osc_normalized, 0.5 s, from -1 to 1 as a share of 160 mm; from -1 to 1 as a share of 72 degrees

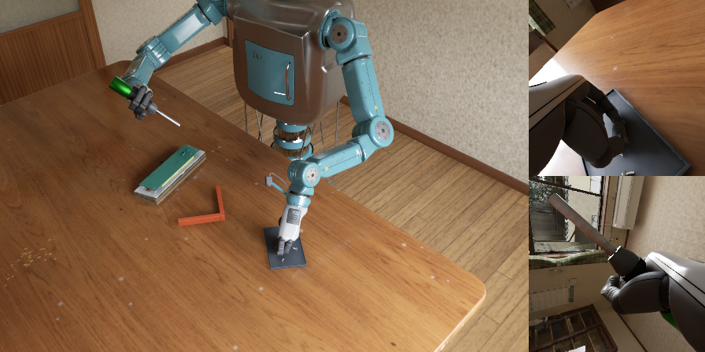R 678 -41 305, 86 45 -22, -16 66 73, 0, tips 35 64 103, 20 38 68, 6 37 67. L 592 376 -1, 14 -20 -97, -82 -58 0, 0, tips 18 -39 106, 19 -52 107, 6 -45 63. Base. Camera 1345 928 1044, -60 -48 -64, -62 79 -1

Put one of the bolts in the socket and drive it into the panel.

[0.003, 0.001, 0.003, 0.003, 0.006, 0.007, 1.00, 0.000, 0.000, 0.000, -0.007, 0.006, 0.005, -0.007, -0.001, 0.004, -0.044, -0.217, 0.237, -0.053, -0.037, -0.005, 1.00, 0.000, 0.000, 0.000, 0.000, 0.000, 0.000, 0.000, 0.000, 0.000, 0.000, 0.000, 0.000]
